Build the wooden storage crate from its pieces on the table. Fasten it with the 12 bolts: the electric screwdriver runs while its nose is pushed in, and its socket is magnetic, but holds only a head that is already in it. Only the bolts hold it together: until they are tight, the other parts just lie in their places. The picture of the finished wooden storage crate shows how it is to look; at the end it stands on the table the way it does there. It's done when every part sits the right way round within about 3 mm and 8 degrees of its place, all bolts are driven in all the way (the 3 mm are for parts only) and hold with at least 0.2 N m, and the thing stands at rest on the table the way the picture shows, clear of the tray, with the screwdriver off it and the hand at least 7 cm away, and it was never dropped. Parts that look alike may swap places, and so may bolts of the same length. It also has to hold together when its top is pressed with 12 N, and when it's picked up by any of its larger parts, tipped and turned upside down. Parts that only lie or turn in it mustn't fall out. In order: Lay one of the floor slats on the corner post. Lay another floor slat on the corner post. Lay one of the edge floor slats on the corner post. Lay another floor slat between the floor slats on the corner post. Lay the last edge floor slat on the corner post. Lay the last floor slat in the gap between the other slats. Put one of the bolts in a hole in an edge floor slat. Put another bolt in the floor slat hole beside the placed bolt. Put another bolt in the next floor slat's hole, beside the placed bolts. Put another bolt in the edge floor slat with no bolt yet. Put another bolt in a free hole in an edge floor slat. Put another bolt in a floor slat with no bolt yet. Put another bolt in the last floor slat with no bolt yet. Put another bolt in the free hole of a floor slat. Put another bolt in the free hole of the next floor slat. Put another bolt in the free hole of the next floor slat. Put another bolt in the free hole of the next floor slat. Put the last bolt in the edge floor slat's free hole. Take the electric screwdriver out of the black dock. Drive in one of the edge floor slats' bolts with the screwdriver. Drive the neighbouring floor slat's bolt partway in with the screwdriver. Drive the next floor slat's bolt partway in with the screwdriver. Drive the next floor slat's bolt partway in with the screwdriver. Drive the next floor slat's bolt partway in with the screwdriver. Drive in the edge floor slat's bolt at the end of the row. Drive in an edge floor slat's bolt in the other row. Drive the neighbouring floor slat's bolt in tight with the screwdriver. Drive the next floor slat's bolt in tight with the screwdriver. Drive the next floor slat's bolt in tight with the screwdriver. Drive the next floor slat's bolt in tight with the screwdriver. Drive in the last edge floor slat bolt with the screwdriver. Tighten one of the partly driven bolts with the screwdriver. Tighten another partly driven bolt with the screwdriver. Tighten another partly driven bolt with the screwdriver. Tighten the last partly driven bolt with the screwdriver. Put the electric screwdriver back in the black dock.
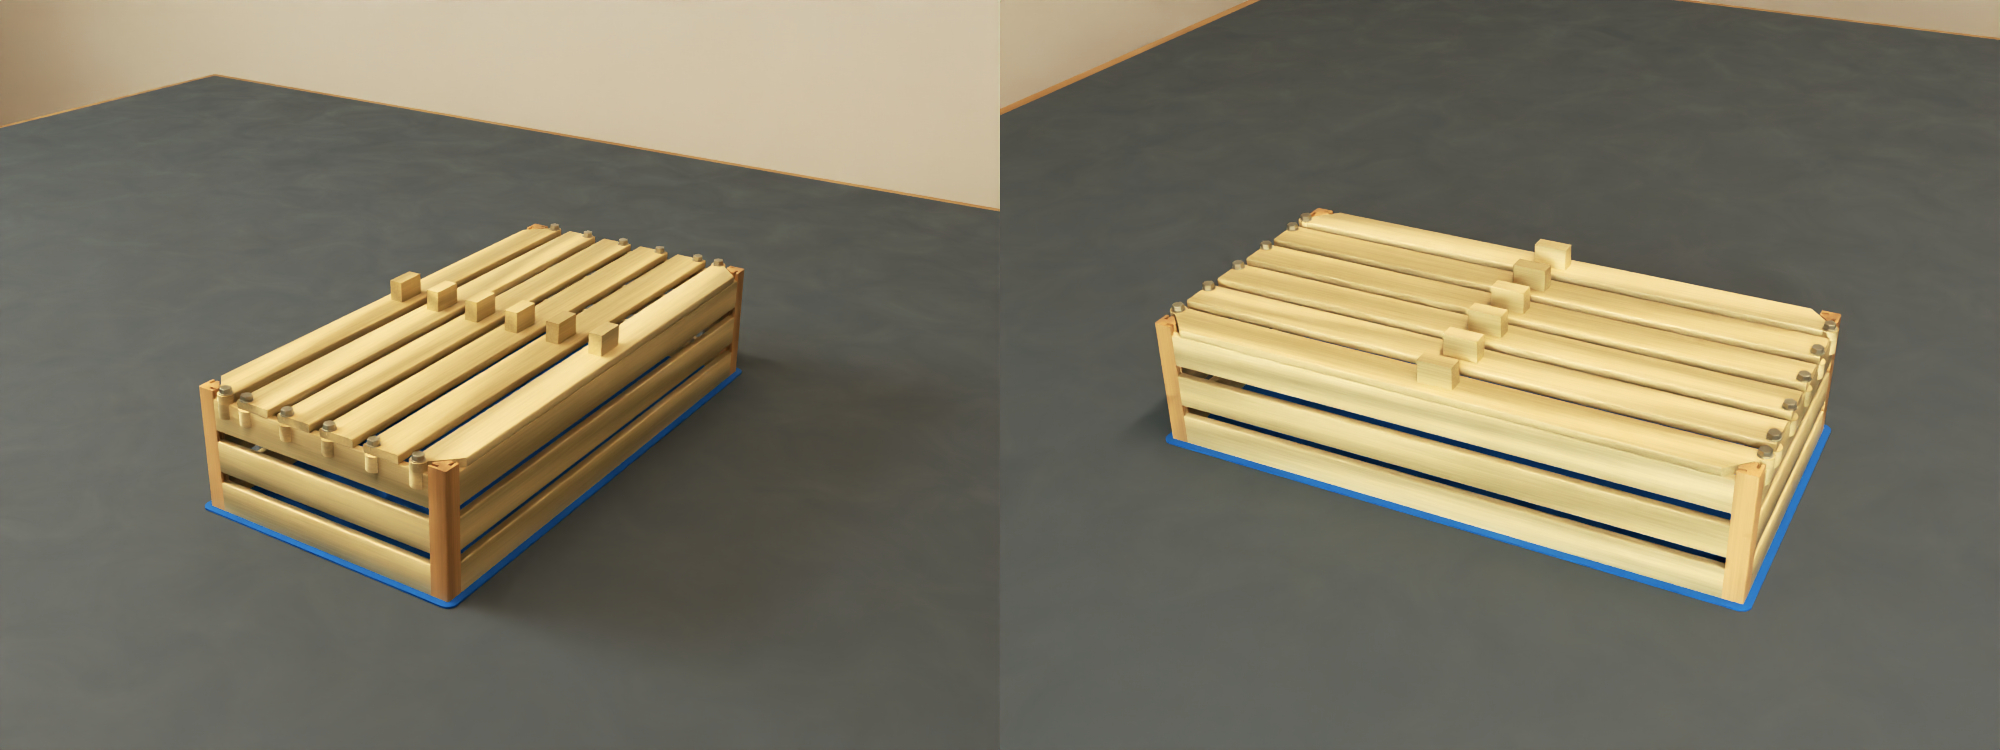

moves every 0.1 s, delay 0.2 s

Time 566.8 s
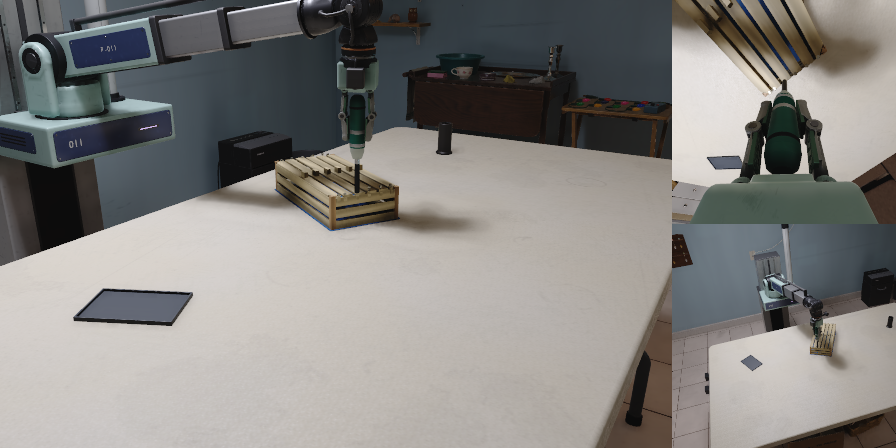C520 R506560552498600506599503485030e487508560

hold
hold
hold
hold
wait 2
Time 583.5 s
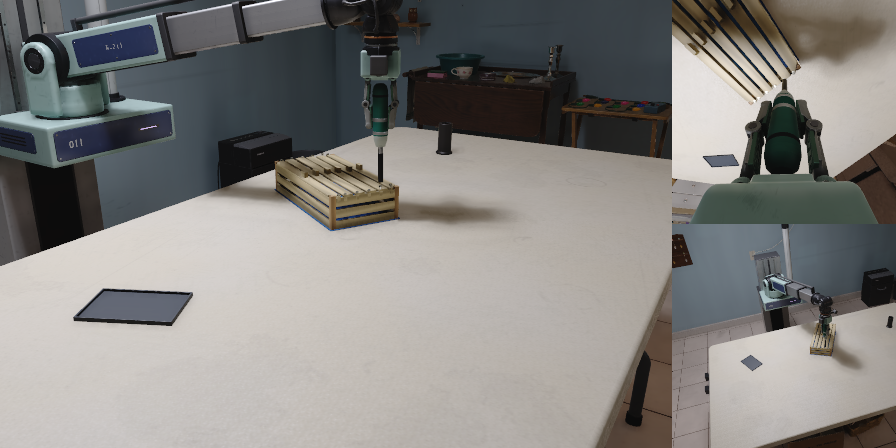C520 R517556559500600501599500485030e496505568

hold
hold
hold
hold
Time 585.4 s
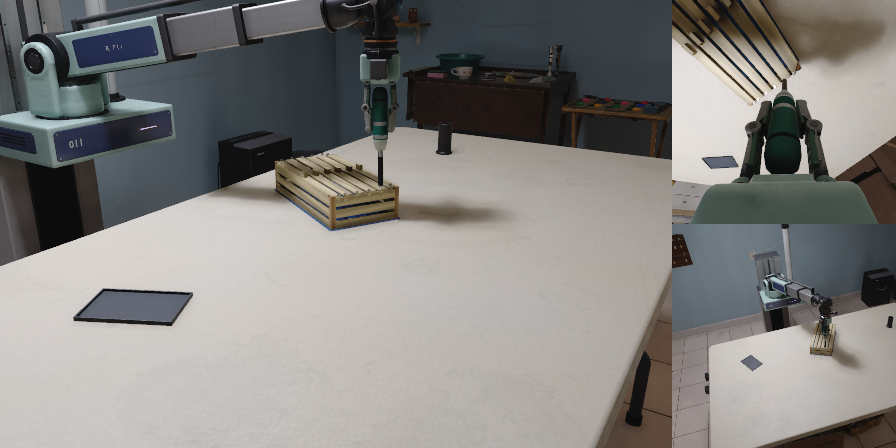C520 R517557559500600501599501485030e496506568

hold
R500503500
hold
R500500500
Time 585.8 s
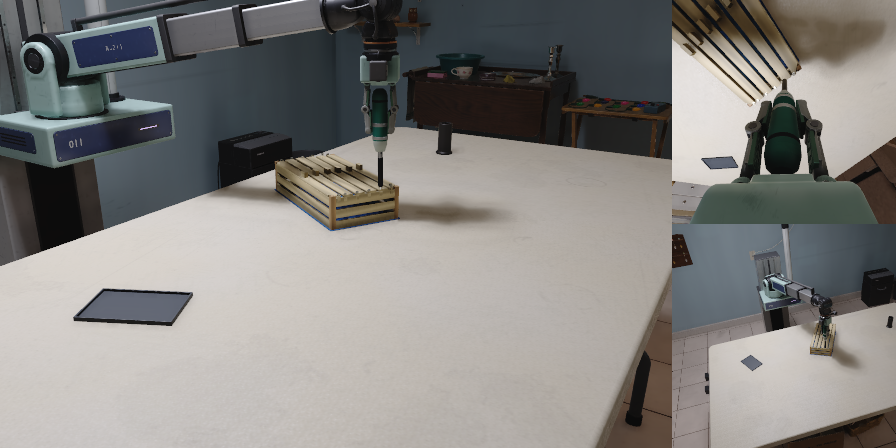C520 R517558559500600501599500485030e496506568

R500499500
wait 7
R500500499502500501500
R501500497503500501500
R502500496504500502500
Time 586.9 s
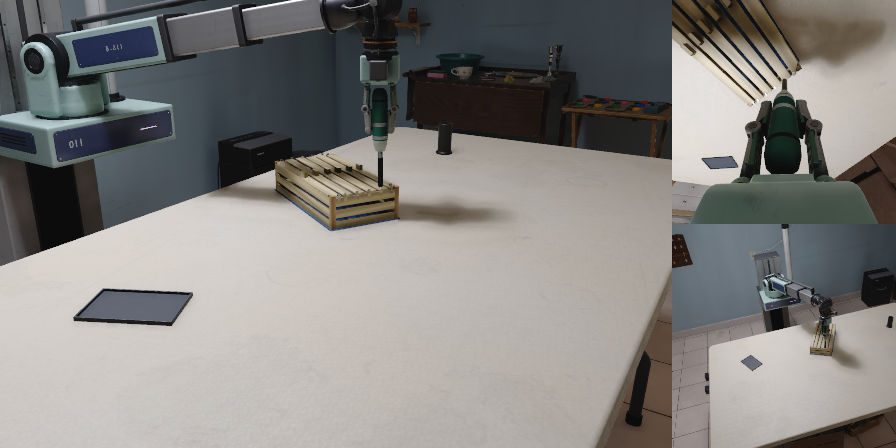C520 R517558559500600501599500485030e496506568

R502501497
R501502498502500501500
R500503499
R500504499
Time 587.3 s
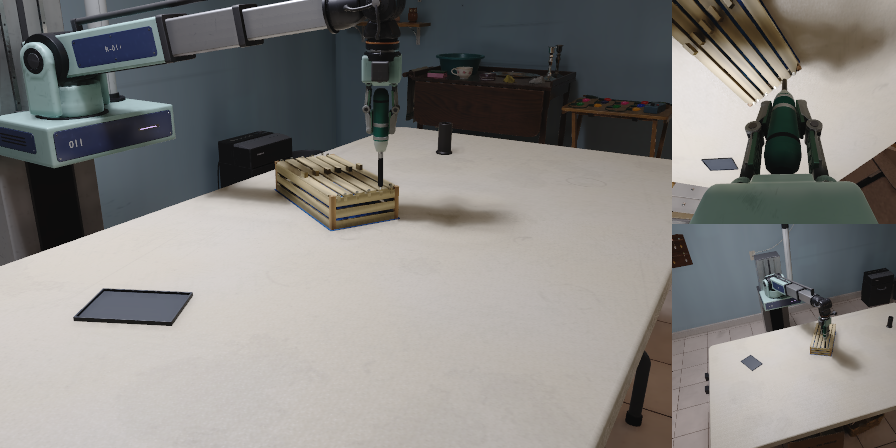C520 R517558558498600505599503485030e498506565

R500505499
hold
R500505500
R500505500
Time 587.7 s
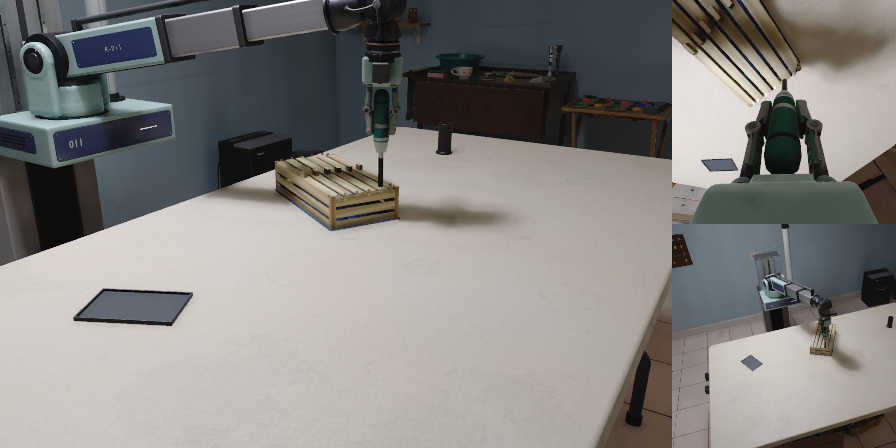C520 R517558558498600505599503485030e498507565

hold
hold
hold
R501503500
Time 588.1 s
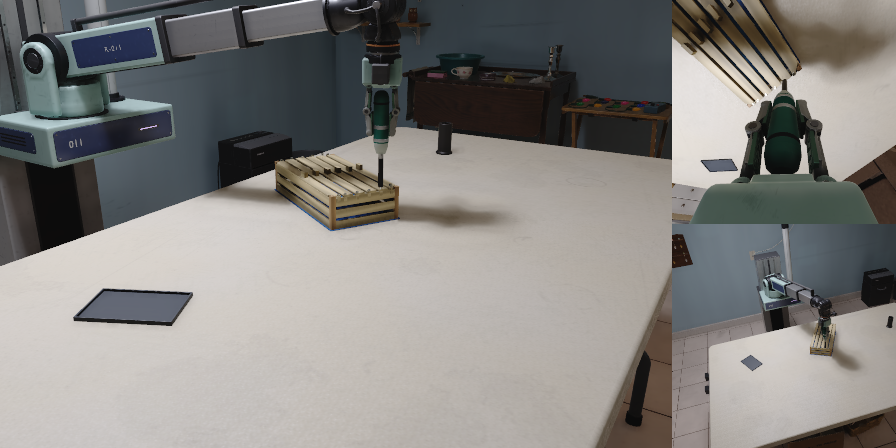C520 R517559558498600505599503485030e498507565

hold
hold
R500504500
hold
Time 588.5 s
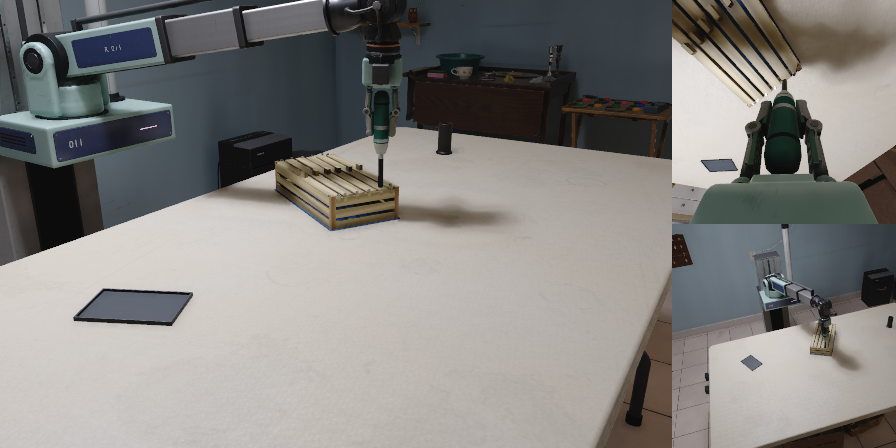C520 R517559558498600505599503485030e498507565

hold
hold
hold
R500504500
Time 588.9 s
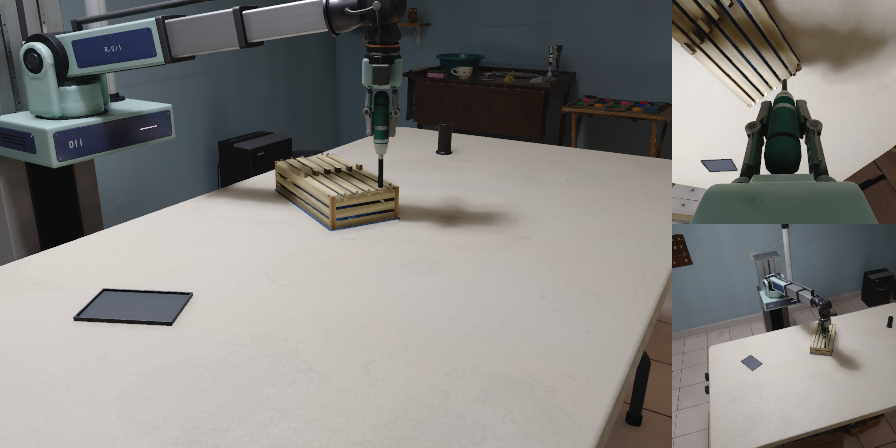C520 R517559558498600505599503485030e498507565

hold
hold
hold
R501504500
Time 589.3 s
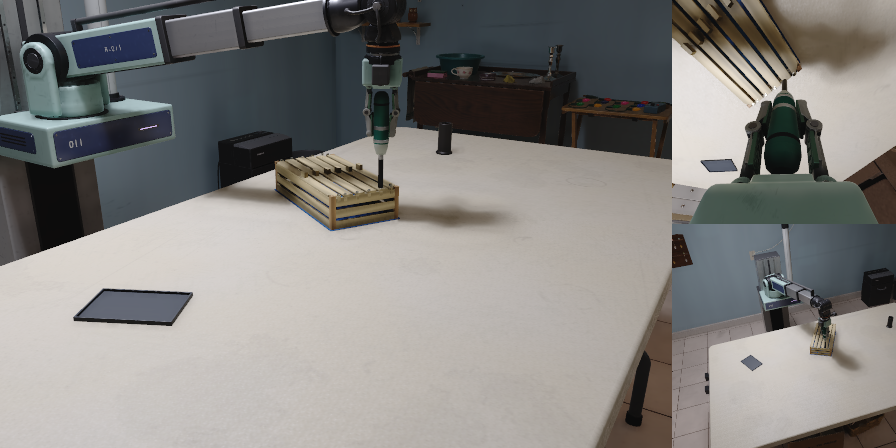C520 R517559558498600505599503485030e498507565

hold
hold
hold
hold
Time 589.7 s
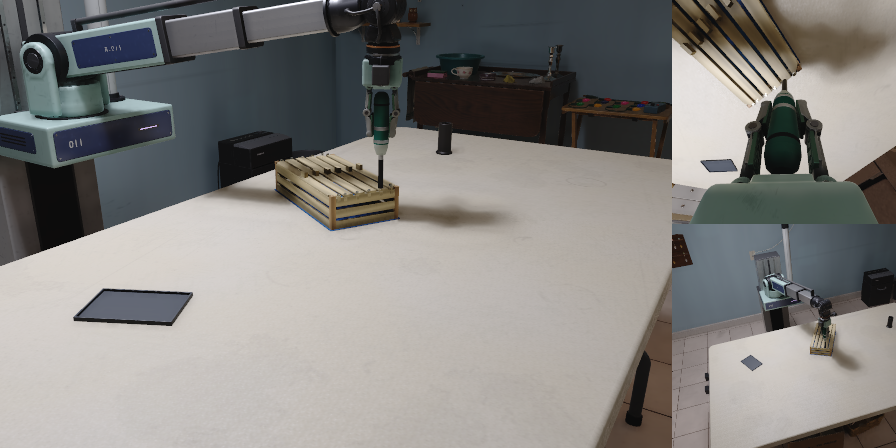C520 R517559558498600505599503485030e498507565

R500504500
hold
hold
hold
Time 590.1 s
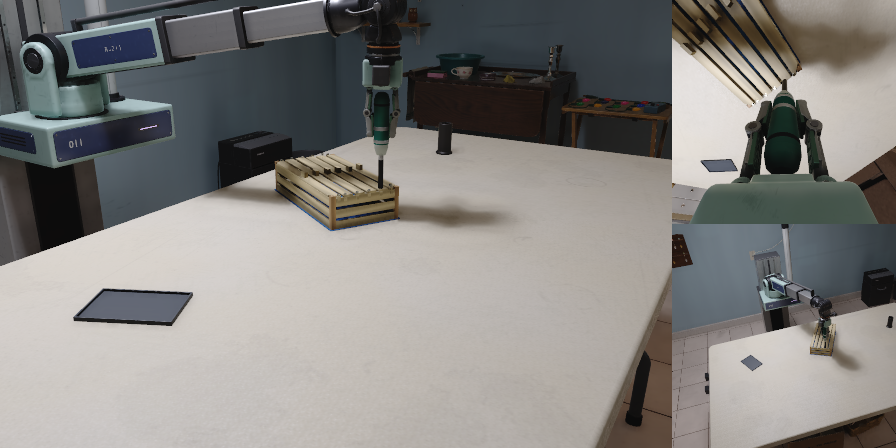C520 R517559558498600505599503485030e498508565

R500504500
hold
hold
hold
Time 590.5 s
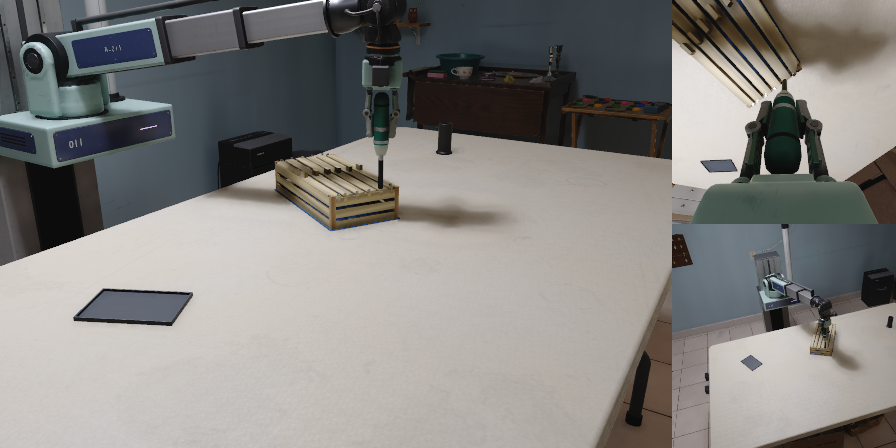C520 R517560558498600505599503485030e498508565

hold
hold
hold
hold
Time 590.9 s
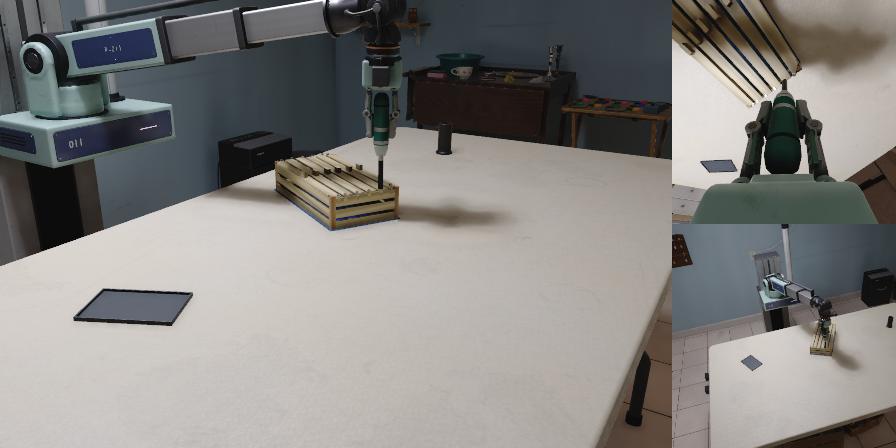C520 R517560558498600505599503485030e498508565

hold
hold
hold
hold
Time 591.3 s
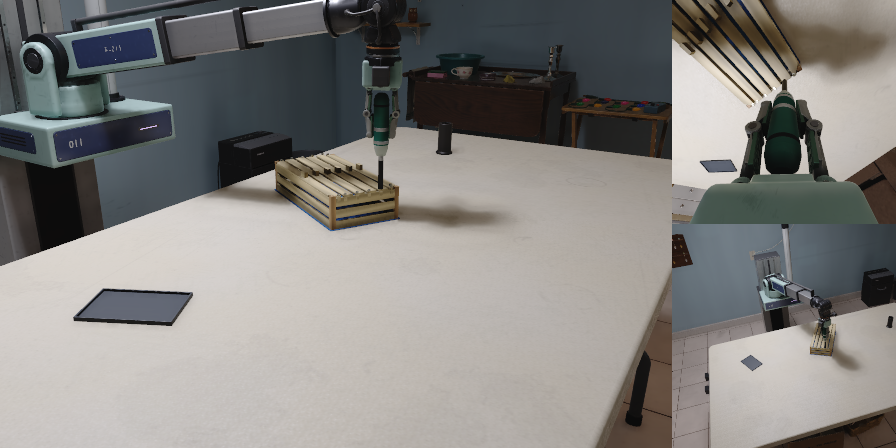C520 R517560558498600505599503485030e498508565

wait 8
R502503503498500502500
R507501509492500506500
R511500516486501510500
R514501520482501513500
R514504521481500513500
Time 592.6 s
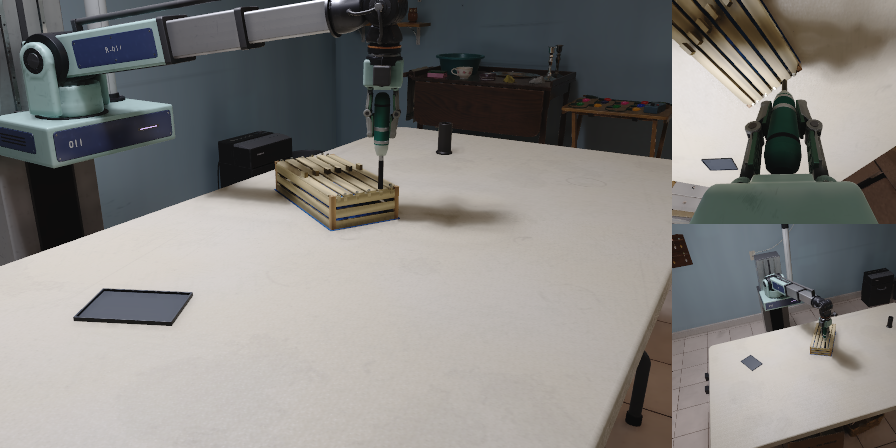C520 R519559559494600500599506485030e503508571

R514505520481500513500
R512505518483500511500
R508503512488500508500
R503498504496500503500
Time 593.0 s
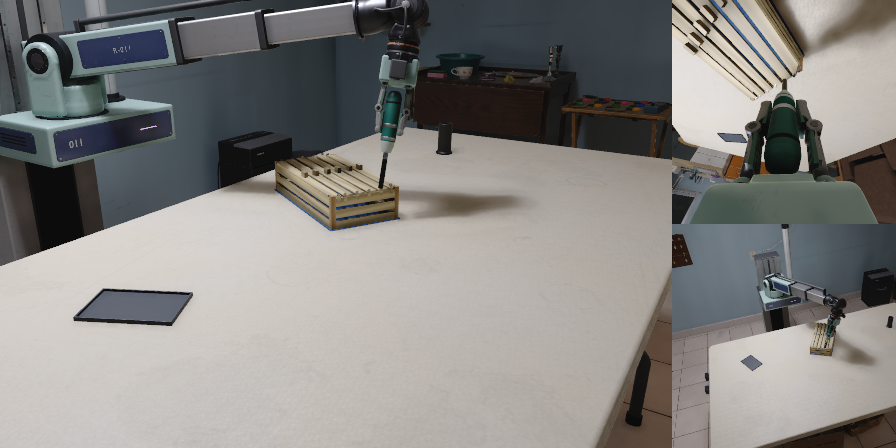C520 R524560567478595477597518482030e515512588

R498492497503500498500
R495488493508500494500
R494487492509500492500
R494489492510499492500
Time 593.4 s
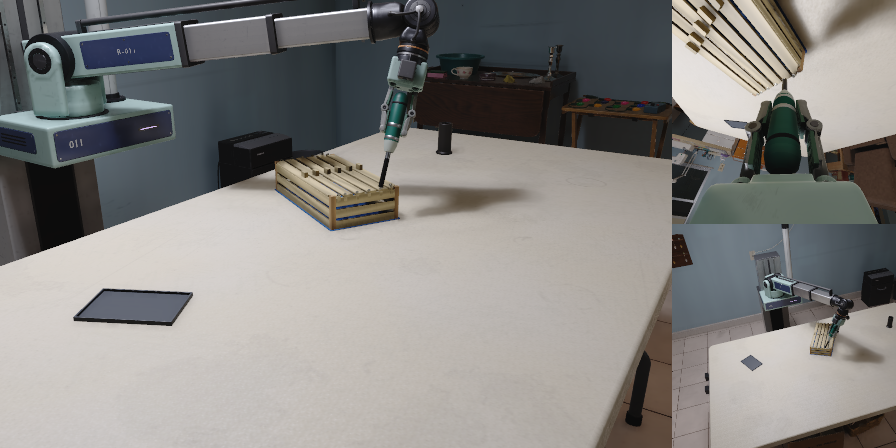C520 R525559568475593473596520481030e516510588

R494491492511499490500
R495492492512498489500
R494493491513499488500
R495495491512499489500
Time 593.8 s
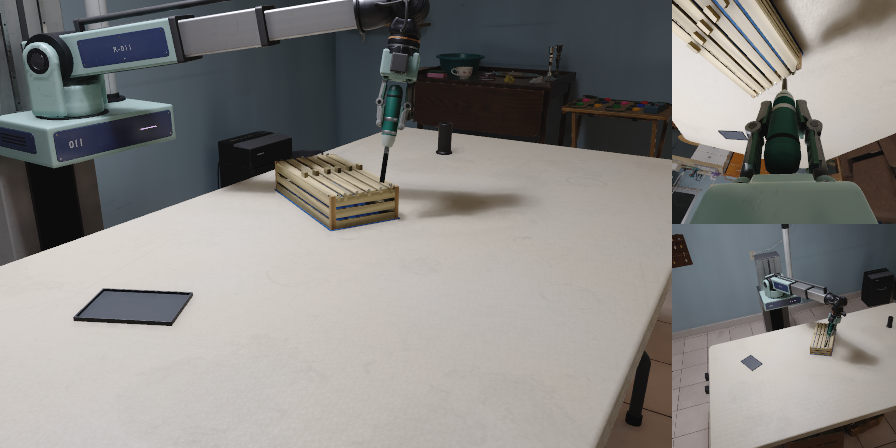C520 R523556565486598484598512483030e508505580

R496497492511500490500
R497498493510500491500
R497499494508501492500
R497500495507500493500
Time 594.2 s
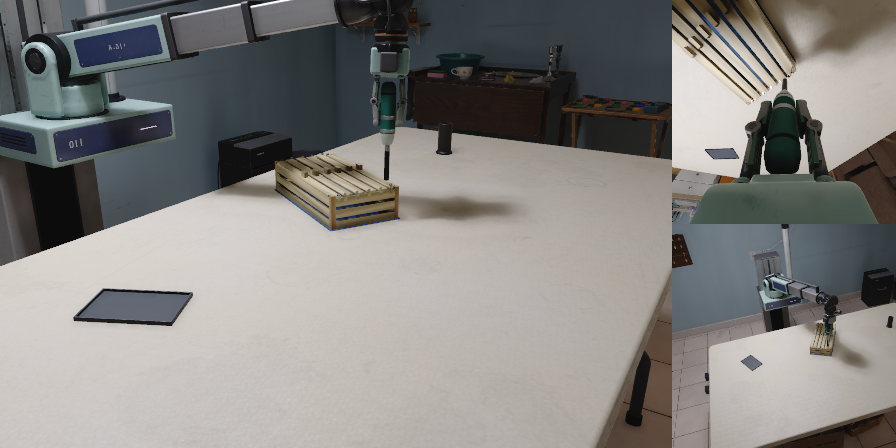C520 R521555562499600498599501485030e500504571

R497501496505500495500
R498502497503500497500
R499502499
R500503500
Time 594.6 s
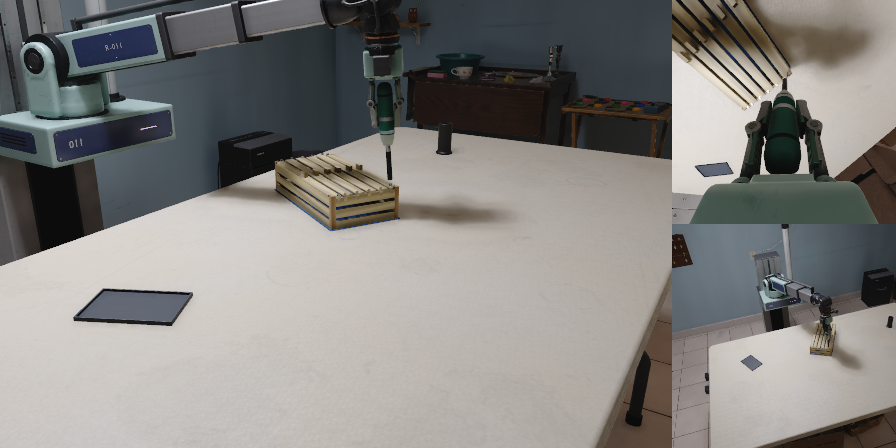C520 R520556560506600506599495485030e495504566

hold
R501502499
hold
R500501499
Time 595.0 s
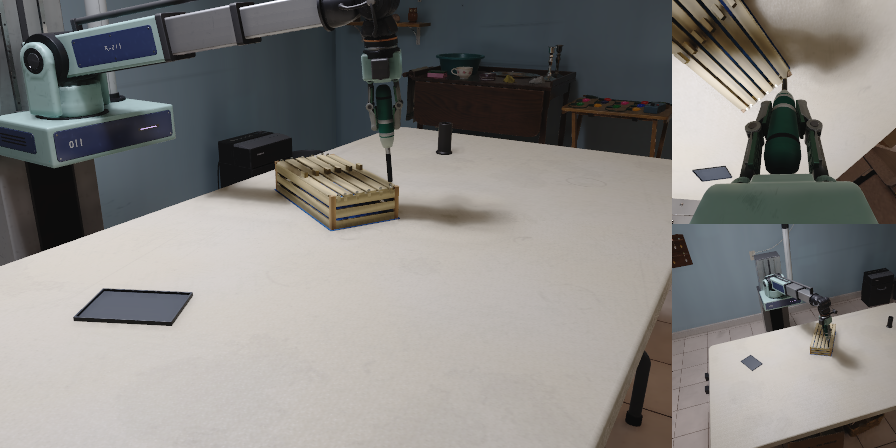C520 R520557560507600507599494485030e495505566

R500500500
hold
hold
hold
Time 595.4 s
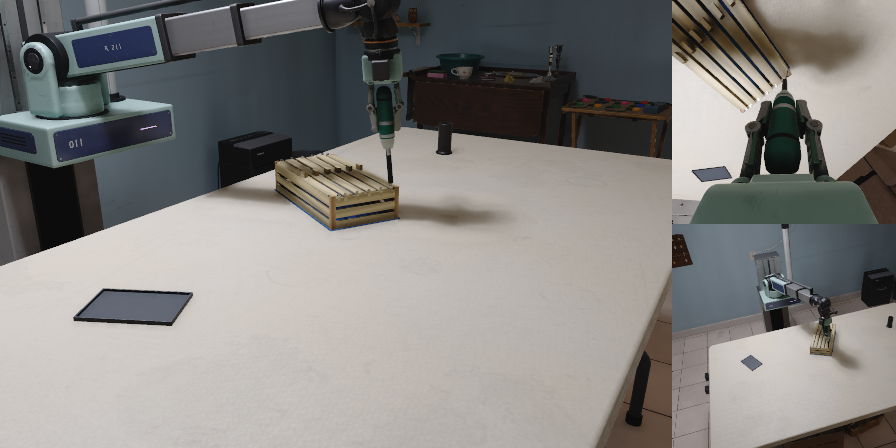C520 R520557560507600506599494485030e495505566

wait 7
R499501500
R499503500
R499504500
R500504500
R501504500
R501503500
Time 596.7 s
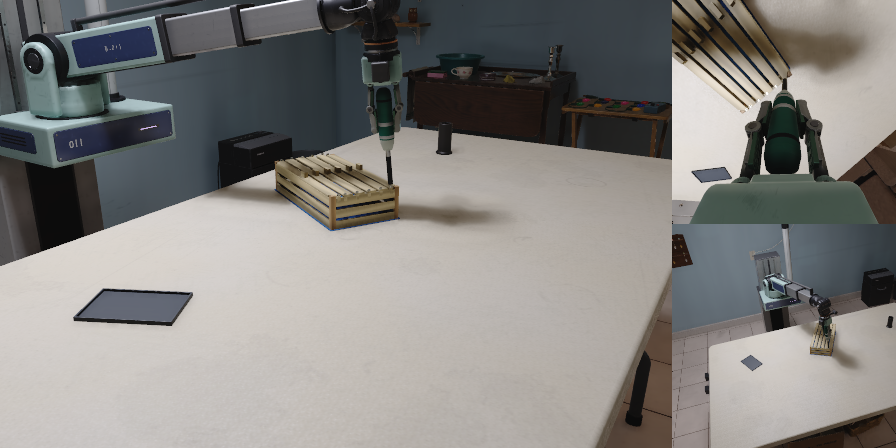C520 R520558560507600507599494485030e495506566

R500503500500500500500
R500503500
R500501500
R500500500
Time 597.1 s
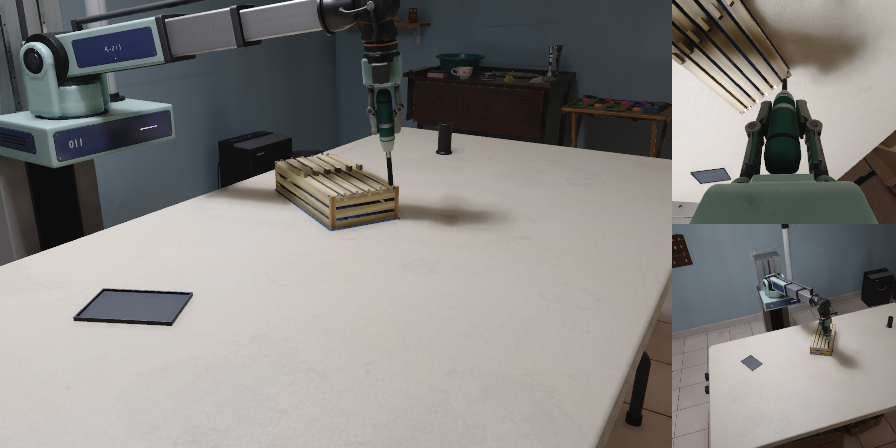C520 R520558560508599507599494485030e495507566

R499499500
hold
hold
hold
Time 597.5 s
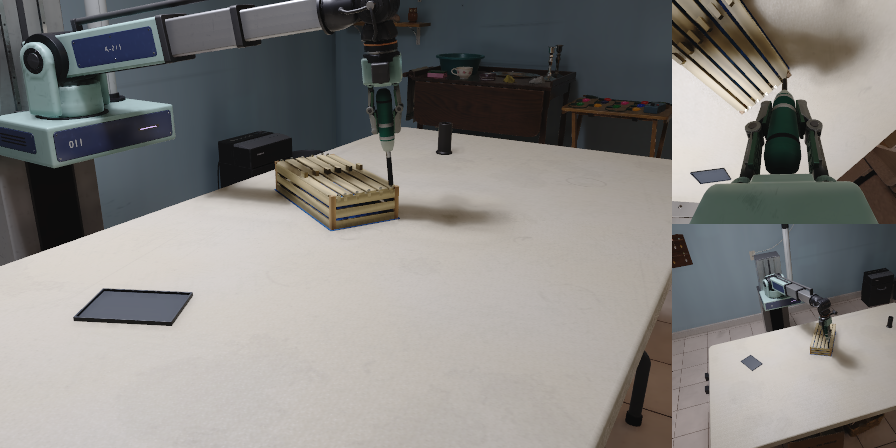C520 R520558560508599507599493485030e495506566

hold
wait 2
R501500500500500501500
R503499501500500504500
R506499502499500507500
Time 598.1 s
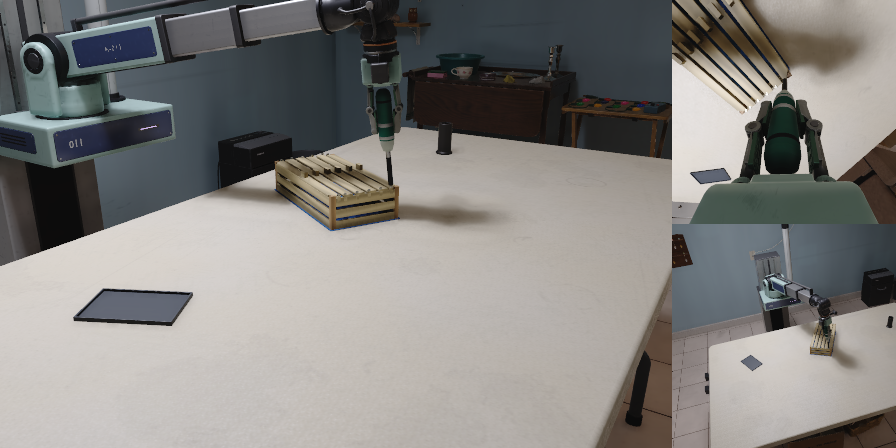C520 R520558560508599507599493485030e495507566

R509500503498500508500
R509501503498500508500
R506502502
R503504501
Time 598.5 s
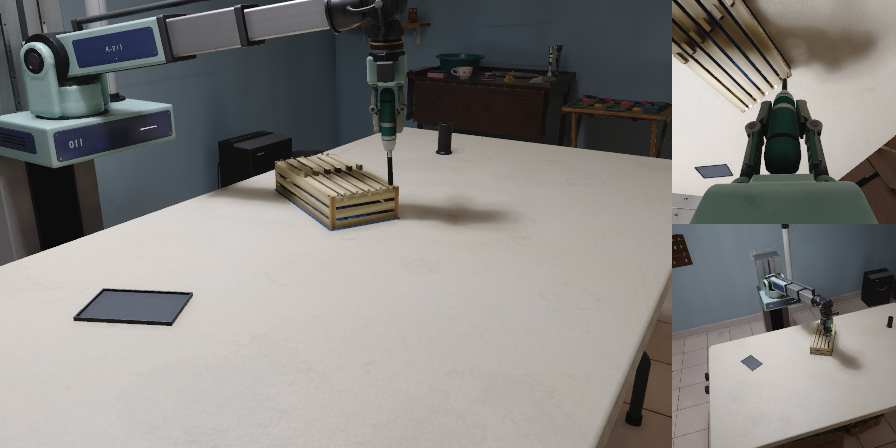C520 R522558560501600505599500484030e502506568

R501505500501500501500
R500505500
R501505500
R500505500
